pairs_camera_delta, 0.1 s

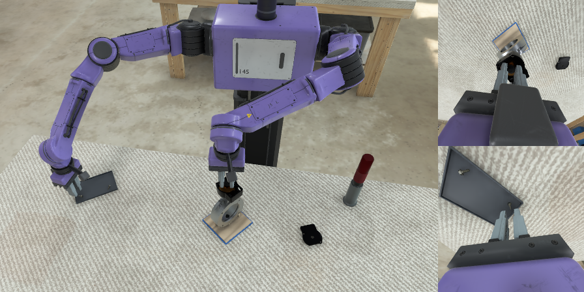R -505 154 1221, -3 68 73, -30 69 -66, 16. L 23 102 1006, 2 69 73, 100 4 -6, 18. Camera 1008, -3 -70 -72

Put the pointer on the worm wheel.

R: position x=+0 y=+0 z=+0 | L: position x=+0 y=+2 z=+2 grip=-17
